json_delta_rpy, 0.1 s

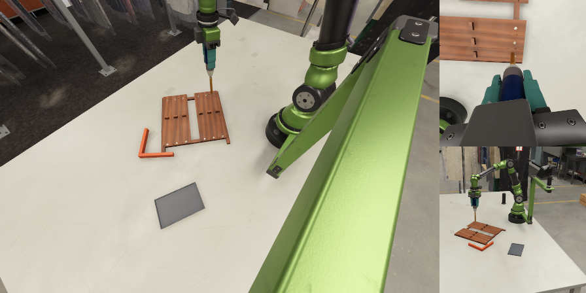R 388 16 179, 1 3 -100, 86 -50 -1, 34. Camera 19 448 528, 28 -38 -88, -80 -59 0

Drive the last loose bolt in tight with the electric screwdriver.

{"arm": {"position": {"x": -0.1, "y": -0.7, "z": 0.0}, "grip": 0.01}}
